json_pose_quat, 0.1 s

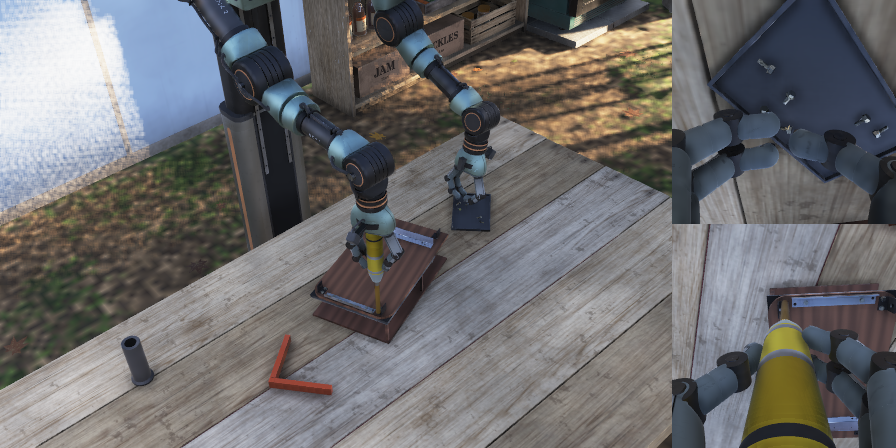R 630 -209 981, -1 2 -100, -93 -37 0, 24, tips 0 -21 145, 12 20 146, -12 19 147. L 435 240 788, -5 -18 -98, 100 -4 -4, 6, tips 0 12 129, 12 -11 131, -12 -11 130. Base. Camera 1531 -920 2012, -64 44 -63, 62 78 -8
{"right": {"position": [0.630, -0.209, 0.981], "rotation": [0.005, -0.827, 0.563, 0.008], "gripper": 0.024, "thumb": [0.000, -0.021, 0.145], "index": [0.012, 0.020, 0.146], "middle": [-0.012, 0.019, 0.147]}, "left": {"position": [0.435, 0.240, 0.788], "rotation": [0.049, 0.716, 0.692, -0.080], "gripper": 0.006, "thumb": [0.000, 0.012, 0.129], "index": [0.012, -0.011, 0.131], "middle": [-0.012, -0.011, 0.130]}, "base": [0.000, 0.000, 0.000]}

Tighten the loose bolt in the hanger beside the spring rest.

{"right": {"position": [0.630, -0.209, 0.983], "gripper": 0.009, "thumb": [0.000, 0.005, 0.132], "index": [0.012, 0.000, 0.138], "middle": [-0.012, -0.001, 0.137]}, "left": {"thumb": [0.000, 0.011, 0.129], "index": [0.012, -0.011, 0.130]}}
